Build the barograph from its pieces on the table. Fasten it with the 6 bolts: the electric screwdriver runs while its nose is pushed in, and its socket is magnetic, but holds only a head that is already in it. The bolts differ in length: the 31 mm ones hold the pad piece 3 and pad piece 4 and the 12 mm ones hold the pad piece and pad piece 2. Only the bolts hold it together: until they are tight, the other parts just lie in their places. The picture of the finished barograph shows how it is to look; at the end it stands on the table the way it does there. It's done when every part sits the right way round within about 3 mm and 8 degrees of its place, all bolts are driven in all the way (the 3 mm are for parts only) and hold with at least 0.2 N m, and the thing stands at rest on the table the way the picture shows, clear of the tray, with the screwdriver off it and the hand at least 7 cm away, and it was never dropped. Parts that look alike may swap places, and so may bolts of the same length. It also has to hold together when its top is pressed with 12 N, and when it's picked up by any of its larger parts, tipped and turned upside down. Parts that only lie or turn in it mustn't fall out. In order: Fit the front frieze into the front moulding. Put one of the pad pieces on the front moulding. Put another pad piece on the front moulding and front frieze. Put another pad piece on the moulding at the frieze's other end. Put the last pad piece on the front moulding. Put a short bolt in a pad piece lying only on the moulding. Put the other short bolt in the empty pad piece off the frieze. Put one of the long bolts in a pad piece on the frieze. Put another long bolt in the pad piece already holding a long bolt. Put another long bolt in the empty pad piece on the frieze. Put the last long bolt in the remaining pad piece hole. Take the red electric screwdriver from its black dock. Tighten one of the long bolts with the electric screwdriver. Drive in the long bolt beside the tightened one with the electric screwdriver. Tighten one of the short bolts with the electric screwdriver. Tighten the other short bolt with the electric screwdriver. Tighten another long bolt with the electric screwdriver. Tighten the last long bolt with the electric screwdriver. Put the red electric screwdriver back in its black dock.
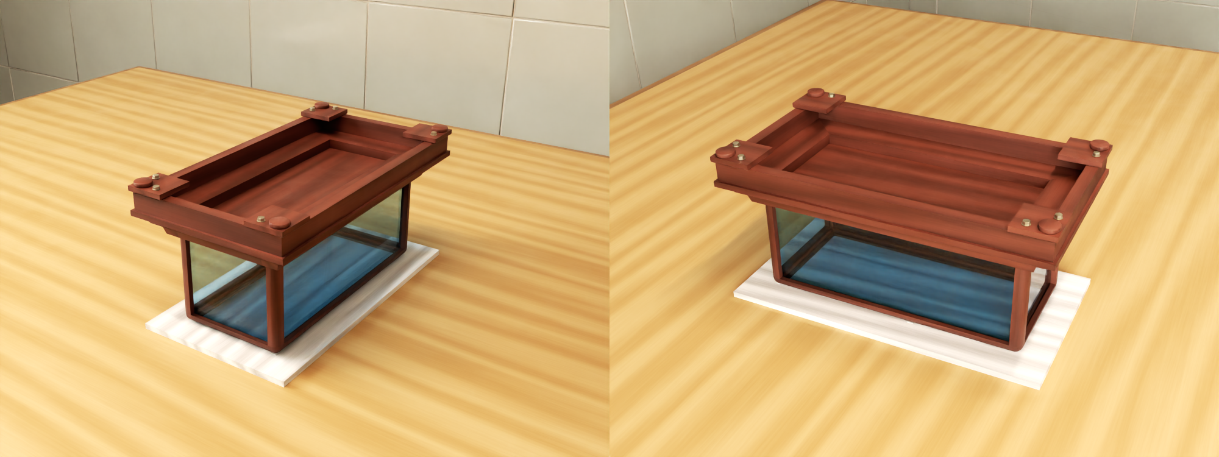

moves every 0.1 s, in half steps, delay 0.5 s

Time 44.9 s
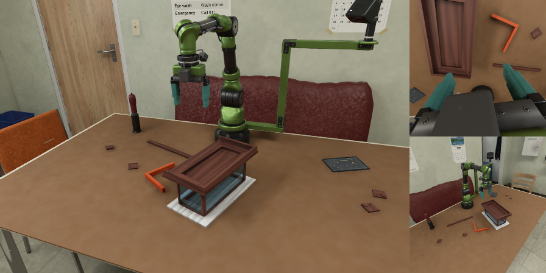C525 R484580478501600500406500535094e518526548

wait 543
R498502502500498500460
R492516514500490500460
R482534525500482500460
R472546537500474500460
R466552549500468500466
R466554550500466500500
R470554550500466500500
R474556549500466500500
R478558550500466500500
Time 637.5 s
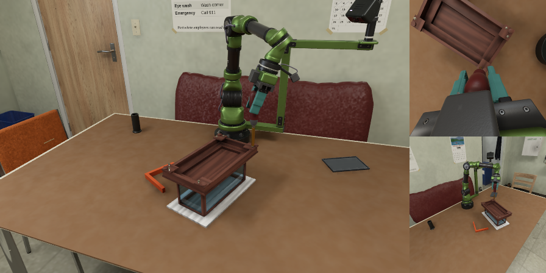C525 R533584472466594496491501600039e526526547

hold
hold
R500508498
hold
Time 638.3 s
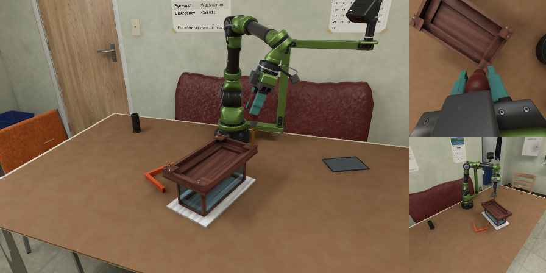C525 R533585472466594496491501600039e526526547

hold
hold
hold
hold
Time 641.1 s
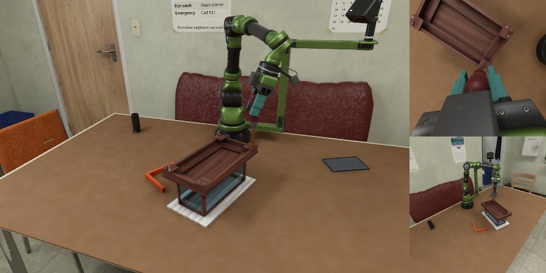C525 R533586472466594496491500600039e526526547

hold
hold
R500508500
hold
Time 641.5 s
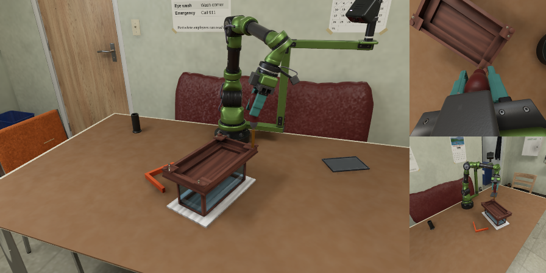C525 R533586472466594496491501600039e526526547

hold
R500508500
hold
hold
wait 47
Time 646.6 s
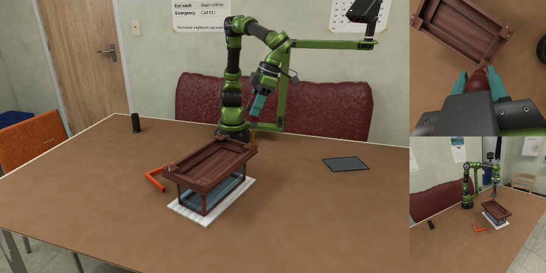C525 R533586472466594496491501600039e526526547

hold
hold
hold
hold
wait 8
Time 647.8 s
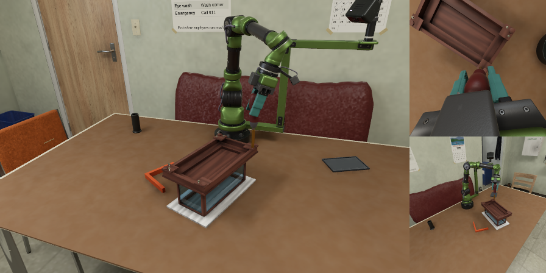C525 R533586472466594496491501600039e526526547

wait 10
R500506500
R498496502
R498482498500498498500
R493474481502492498500
R486464456501484496500
R476470431501478494500
R467476414501474492500
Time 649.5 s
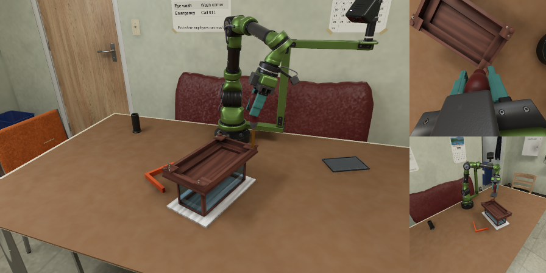C525 R533585472467594496491501600039e526526547

R456482412499470494500
R449486415497470496500
R442490421498472498500
R438492423498472498500
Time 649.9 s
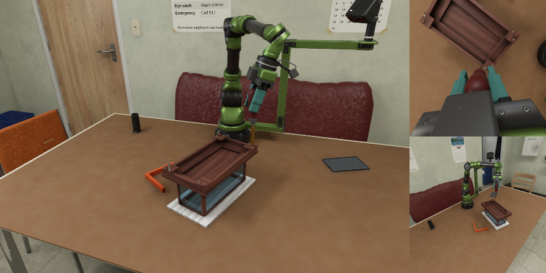C525 R530579463471595494480500598039e525527541

R432494424496472501500
R427494427496472503500
R420496435497472505500
R415500442497474507500
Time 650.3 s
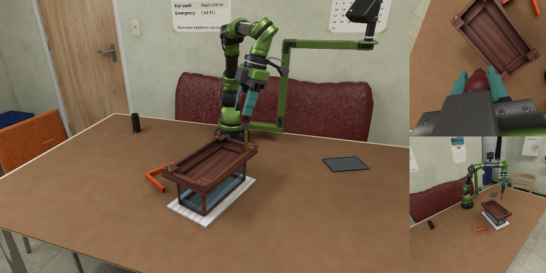C525 R518576442477596487457502590039e520533527

R421504453497478507500
R435508464497482507500
R454514478497488507500
R474518490499494504500
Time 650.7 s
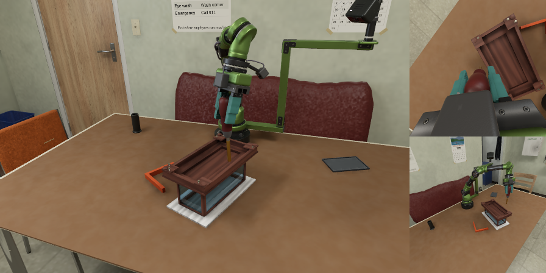C525 R503576428479596481441503581039e515541514

R491512497
hold
hold
R500498500
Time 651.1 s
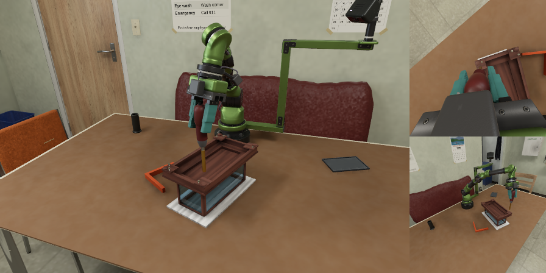C525 R488579420477594476430501571039e510549507

hold
hold
hold
hold
hold
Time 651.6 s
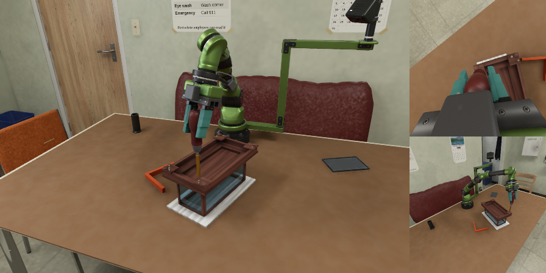C525 R488580419477594476430501571039e510549507

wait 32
R500500502
R500504502
R500506502498500500500
R501508504
R498508502
R498510500
R500508500
R502504500
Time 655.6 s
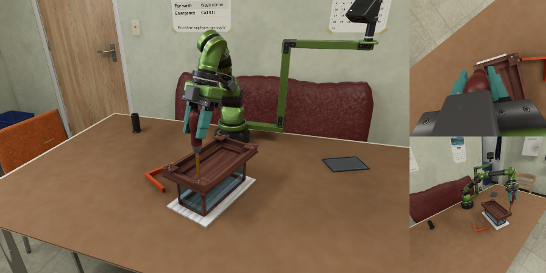C525 R488581420477594475430501571039e509548509

R502504500
R502504498
R500504498
R500504500
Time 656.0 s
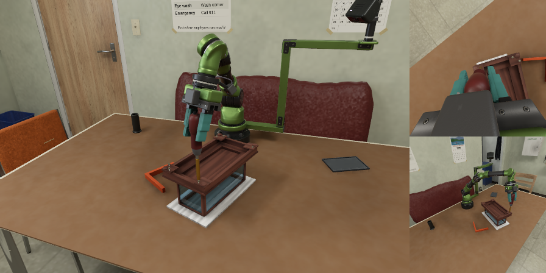C525 R488583420477594475430501571039e509547510

R500504500
R502506500
R502508500
R502510500
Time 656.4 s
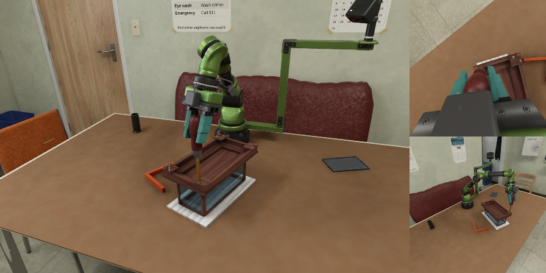C525 R488584419476594475430501571039e508547510

R502512500
hold
hold
R500510498
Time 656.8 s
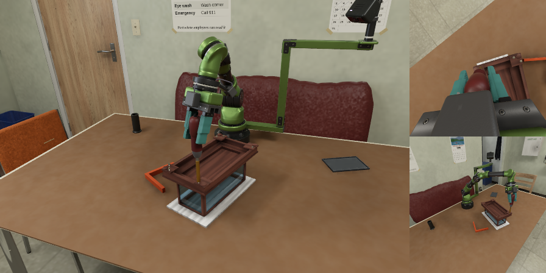C525 R488585419476594475430501571039e508546510

hold
hold
hold
hold
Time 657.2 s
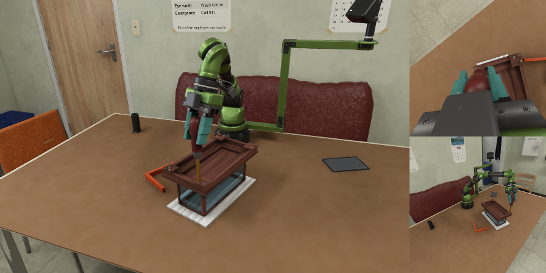C525 R488585419476594475430501571039e508546510

hold
hold
hold
hold
